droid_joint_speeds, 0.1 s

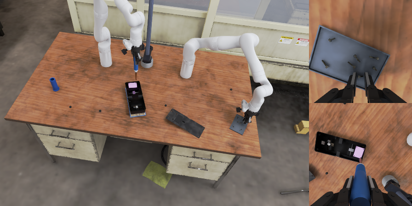R joints 52 10 -1 99 0 71 -107, 285 -37 1049, -1 0 -100, -82 -57 1, 30. L joints -61 58 -26 72 26 56 122, 455 768 789, 0 0 -100, -100 2 0, 17. Camera 1488 197 2151, -62 -4 -79, -14 99 5

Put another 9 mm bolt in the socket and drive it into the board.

[0.00, 0.00, 0.00, 0.00, 0.00, 0.00, 0.00, 0.77, 0.00, -0.04, 0.01, -0.01, -0.03, 0.04, -0.06, 0.80]
